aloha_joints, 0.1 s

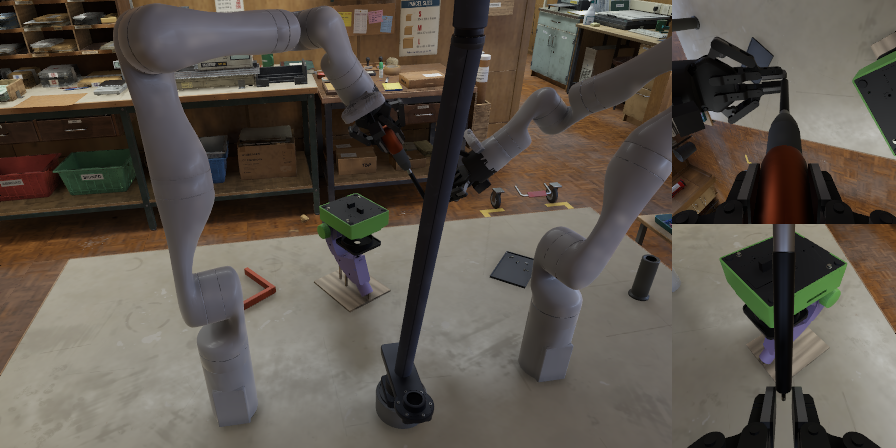R joints -77 33 -87 127 -20 38 89, 364 -174 274, 13 73 -67, 98 -18 0, 11. L joints -14 10 -65 90 -2 52 138, 380 -60 427, 23 -53 -82, 16 85 -51, 34. Camera -644 199 813, 86 -11 -50, -14 -99 -3
[-0.242, 0.166, -1.136, 1.577, -0.043, 0.904, 2.411, 0.40, -1.340, 0.576, -1.520, 2.208, -0.356, 0.669, 1.555, 0.13]

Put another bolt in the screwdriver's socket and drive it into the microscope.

[-0.247, 0.166, -1.139, 1.576, -0.049, 0.904, 2.416, 0.00, -1.340, 0.577, -1.518, 2.208, -0.356, 0.669, 1.556, 0.20]
